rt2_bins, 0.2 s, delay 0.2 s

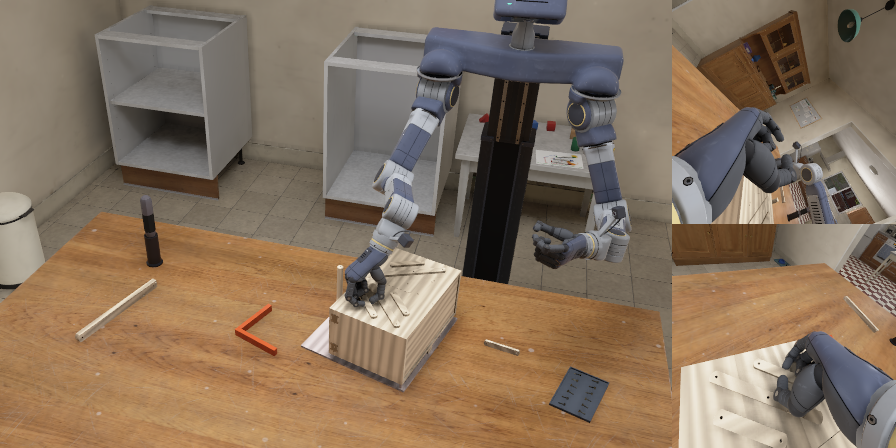R 717 -242 162, 22 22 -95, 54 -84 -7, 4, tips 17 33 107, 18 58 109, 7 45 63, -10 43 56, -22 42 51. L 583 98 358, 1 -96 28, -100 -1 0, 12, tips 17 -28 107, 18 -66 108, 6 -44 74, -10 -40 66, -21 -39 59. Base. Camera 2016 47 1230, -81 -23 -53, -28 96 2

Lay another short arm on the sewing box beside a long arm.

0 128 128 127 128 128 128 255 128 128 128 128 128 128 128 128 128 128 128 128 128 128 128 128 128 128 128 128 128 222 128 128 128 128 128 128 128 128 128 128 128 128 128 128 128 128 128 128
